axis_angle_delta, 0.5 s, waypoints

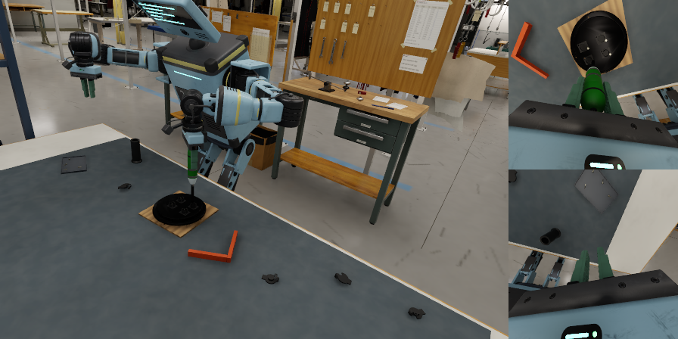R 448 -292 1047, 0 1 -100, 49 -87 -1, 16. L 447 346 965, -1 0 -100, -50 -87 0, 33. Base. Camera 1107 1060 1466, -73 -50 -47, -61 79 10

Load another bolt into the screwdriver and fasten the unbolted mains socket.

right position: 0.0 0.0 0.0
left position: 0.0 0.0 -0.4; rotation: 0.36 0.43 -0.83 0.1; gripper: 0.0
